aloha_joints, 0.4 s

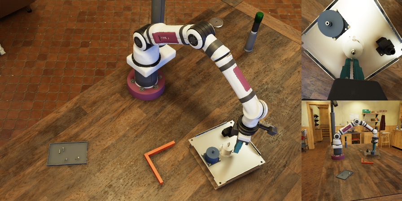R joints 2 49 75 -18 65 133, 496 -16 848, 0 0 -100, -46 89 0, 6. Camera 673 -657 1880, -42 44 -79, 70 71 2
[0.034, 0.860, 1.307, -0.307, 1.141, 2.319, 0.08]

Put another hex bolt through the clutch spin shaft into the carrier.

[0.036, 0.868, 1.320, -0.299, 1.116, 2.324, 0.05]
